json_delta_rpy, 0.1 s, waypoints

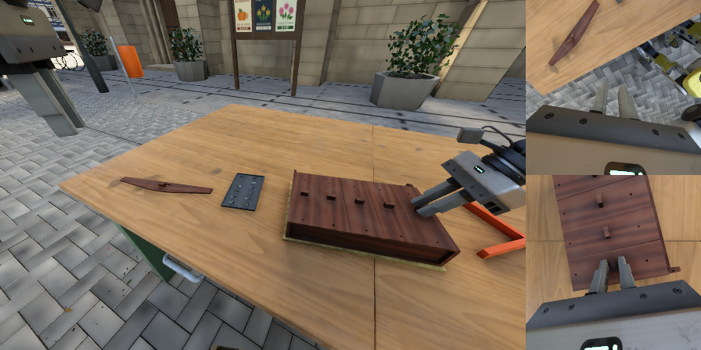R 417 -301 840, 6 52 -85, 99 -11 0, 19. L 328 303 1032, 0 0 -100, -87 -50 0, 19. Base. Head 6 38. Camera 126 10 1124, 78 9 -61, 11 -99 0

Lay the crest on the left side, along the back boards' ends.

{"right": {"position": {"x": -0.1, "y": 0.1, "z": 0.5}}, "left": {"position": {"x": 0.4, "y": -0.7, "z": 0.0}, "rotation": {"roll": 0.0, "pitch": 0.1, "yaw": 0.2}}, "base": {"forward": 0.1, "left": 0.0, "turn_left": 0.0}, "head": {"pan": 0.4, "tilt": 0.2}}
